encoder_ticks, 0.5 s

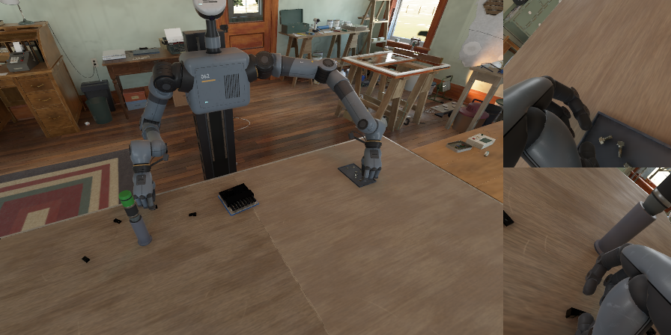R joints -29 24 5 131 14 -67 21, 393 -395 25, 0 0 -100, 97 -26 -1, 11, tips 17 27 107, 26 65 109, 6 44 75, -13 41 66. L joints 46 80 -68 75 121 -35 -44, 594 480 24, 0 -1 -100, -87 49 0, 5, tips 17 -31 108, 25 -61 109, 6 -44 75, -13 -40 67. Torso joints 619. Base. Camera 1181 -288 722, -74 30 -60, 38 92 -2
1720,2325,2109,3541,2210,1284,2286,11,17,27,107,26,65,109,6,44,75,-13,41,66,2570,2954,1276,2901,3427,1655,1549,5,17,-31,108,25,-61,109,6,-44,75,-13,-40,67,619,0,0,2048

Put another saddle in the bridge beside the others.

1716,2433,2196,3577,2452,1271,2121,11,17,26,107,26,65,109,6,44,74,-13,41,66,2570,2954,1276,2901,3428,1655,1549,4,17,-32,108,25,-61,109,6,-44,75,-13,-40,67,619,0,0,2048
